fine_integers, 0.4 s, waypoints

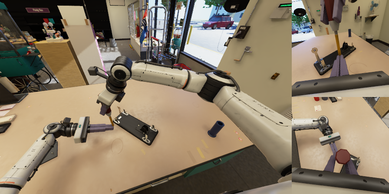R 517 90 222, 25 44 -87, 87 -49 0, 30. L 511 91 81, 2 -96 -29, -100 -2 0, 2. Base. Head -14 40. Camera 153 -21 572, 75 -19 -64, -25 -97 0
51692,9014,22241,-24209,-14180,-6520,3047,51112,9138,8113,14418,-14059,10719,177,0,0,0,-2501,6922

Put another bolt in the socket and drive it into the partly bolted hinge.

51597,8950,22018,-24144,-14228,-6493,7,51062,8944,8313,13143,-12814,11678,478,2,3,4,-2499,6922
